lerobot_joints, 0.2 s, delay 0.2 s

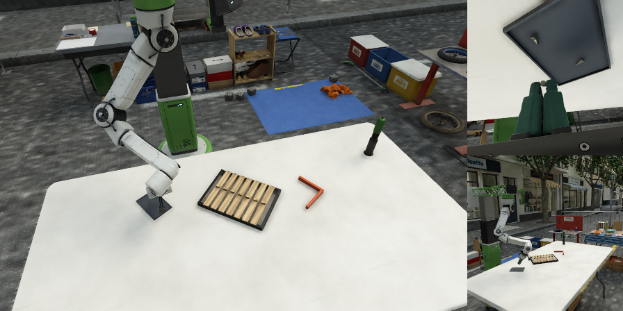R joints -104 -49 57 100 59 -101 -149, 582 -137 64, -53 -12 -84, 20 -98 1, 6. Torso joints 610. Base. Camera 1449 8 1032, -71 16 -68, 24 97 -3
{"j1.pos": -103.5, "j2.pos": -49.5, "j3.pos": 56.9, "j4.pos": 99.7, "j5.pos": 58.7, "j6.pos": -101.4, "j7.pos": -149.1, "grip.pos": 7, "t1.pos": 610.4, "forward.pos": 0.0, "left.pos": 0.0, "turn_left.pos": 0.0}

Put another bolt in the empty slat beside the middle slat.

{"j1.pos": -96.0, "j2.pos": -43.7, "j3.pos": 50.7, "j4.pos": 114.0, "j5.pos": 46.9, "j6.pos": -96.6, "j7.pos": -130.8, "grip.pos": 0, "t1.pos": 610.4, "forward.pos": 0.0, "left.pos": 0.0, "turn_left.pos": 0.0}
